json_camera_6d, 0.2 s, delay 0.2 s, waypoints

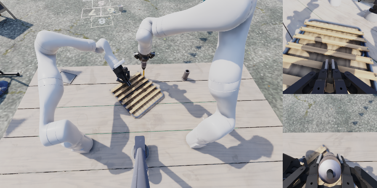R 18 -243 860, -1 10 99, 100 -3 2, 37. L -100 -83 943, 55 78 31, -62 62 -48, 7. Camera 811, 0 -52 -85
{"right": {"position": [0.018, -0.243, 0.860], "rotation": [-0.031, -0.994, 0.101, 0.999, -0.029, 0.015], "gripper": 0.037}, "left": {"position": [-0.100, -0.083, 0.943], "rotation": [0.565, -0.075, -0.821, -0.617, 0.622, -0.482], "gripper": 0.007}}

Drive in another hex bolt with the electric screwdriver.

{"right": {"position": [0.018, -0.239, 0.865], "rotation": [-0.029, -0.995, 0.097, 0.999, -0.027, 0.021], "gripper": 0.028}, "left": {"position": [-0.100, -0.083, 0.943], "rotation": [0.554, -0.078, -0.829, -0.620, 0.625, -0.474], "gripper": 0.008}}
